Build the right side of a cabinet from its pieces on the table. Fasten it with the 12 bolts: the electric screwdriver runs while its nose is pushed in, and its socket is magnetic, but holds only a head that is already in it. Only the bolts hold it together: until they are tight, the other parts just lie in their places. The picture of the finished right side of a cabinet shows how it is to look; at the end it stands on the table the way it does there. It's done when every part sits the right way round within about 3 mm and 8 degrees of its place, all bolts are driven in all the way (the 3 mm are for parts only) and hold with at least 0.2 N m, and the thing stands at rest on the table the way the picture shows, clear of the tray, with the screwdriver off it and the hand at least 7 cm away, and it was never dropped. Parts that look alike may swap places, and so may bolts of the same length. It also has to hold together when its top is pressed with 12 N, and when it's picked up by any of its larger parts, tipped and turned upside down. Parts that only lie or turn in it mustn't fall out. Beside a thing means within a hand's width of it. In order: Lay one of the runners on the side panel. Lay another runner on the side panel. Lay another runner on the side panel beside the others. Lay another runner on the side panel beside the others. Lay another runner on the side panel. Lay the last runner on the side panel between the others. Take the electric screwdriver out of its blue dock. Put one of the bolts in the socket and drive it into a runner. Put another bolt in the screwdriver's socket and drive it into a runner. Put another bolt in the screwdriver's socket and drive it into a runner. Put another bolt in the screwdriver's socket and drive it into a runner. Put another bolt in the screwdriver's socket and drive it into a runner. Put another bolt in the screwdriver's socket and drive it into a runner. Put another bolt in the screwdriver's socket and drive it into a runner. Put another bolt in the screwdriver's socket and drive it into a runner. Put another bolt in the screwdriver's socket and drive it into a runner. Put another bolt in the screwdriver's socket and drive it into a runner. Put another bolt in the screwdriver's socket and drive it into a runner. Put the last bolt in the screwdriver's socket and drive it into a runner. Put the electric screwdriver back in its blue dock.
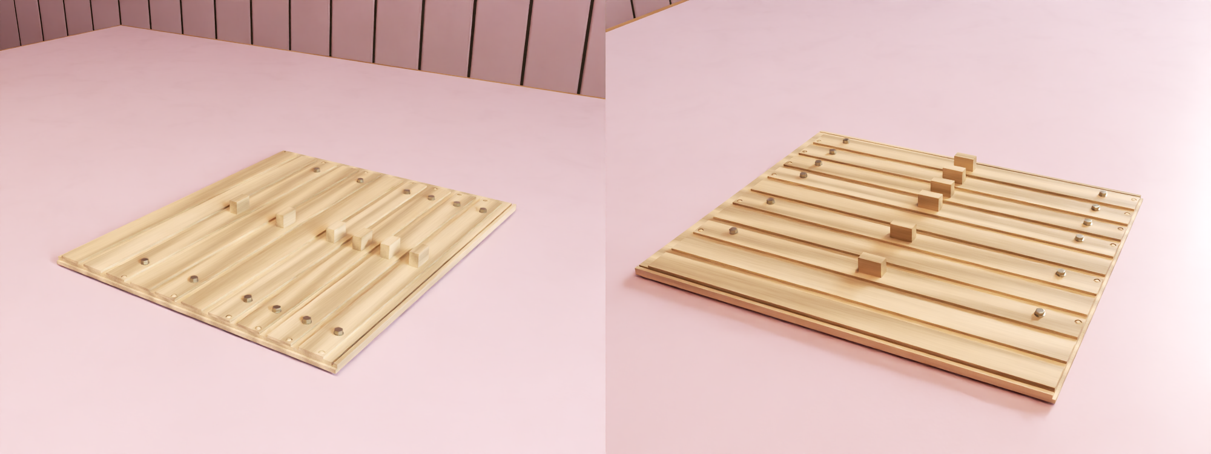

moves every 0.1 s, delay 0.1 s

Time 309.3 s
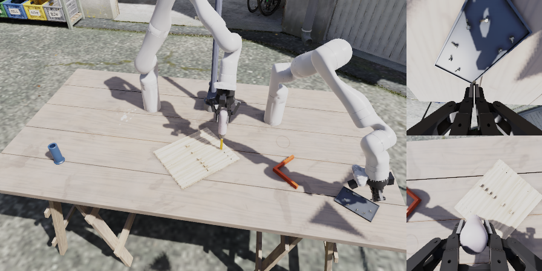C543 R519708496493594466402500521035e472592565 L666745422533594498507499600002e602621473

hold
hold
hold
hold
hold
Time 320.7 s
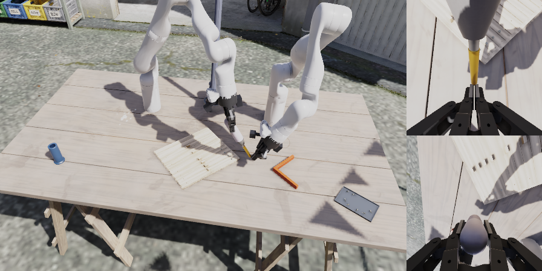C543 R526703478518597483479521596035e472595553 L554743474455589508516500599002e603599496

R501500500484472502500
R501500500483470502500
R501500499483469502500e474489501
R501499499483469502500e469490493
R500499499483469502500e466492488
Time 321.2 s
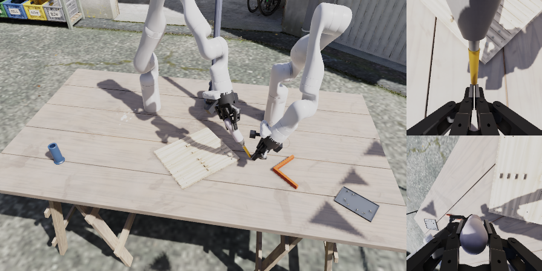C543 R526703478527590466434544561035e461589556 L554744474455589508516500599002e603599496

R500500500483469502500e467494486
R501500500483470502500e469497483
R501499501485473502500
Re485500489
R501499500500499500500
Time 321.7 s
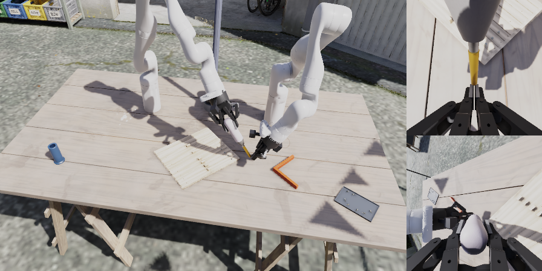C543 R526703478542581459415551512035e447587549 L553743474454589508516500599001e603599496

R501499500503504499500
hold
hold
hold
hold
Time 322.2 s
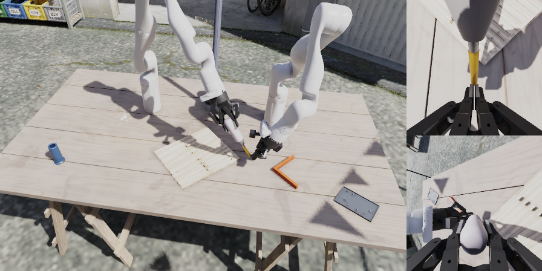C543 R526703478541582459415550516035e447587549 L553743474454589508516500599002e603599496

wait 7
L499498500
R501500501499497500500 L498497500
R501500501495491500500
R501501501493488500500
R501501500496492500500
